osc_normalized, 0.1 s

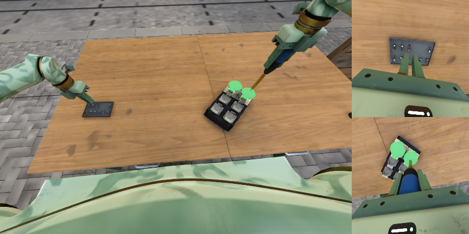R 486 -406 260, 1 2 -100, 0 -100 -2, 36. L 526 402 67, 2 -10 -99, -18 -98 10, 10. Base. Camera 142 -6 561, 45 -4 -89, -9 -100 0

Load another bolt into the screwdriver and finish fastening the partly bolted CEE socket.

[0.005, -0.076, -0.048, 0.000, 0.000, 0.000, 0.52, 0.001, 0.039, -0.037, 0.041, 0.001, 0.034, 0.82, 0.000, 0.000, 0.000]
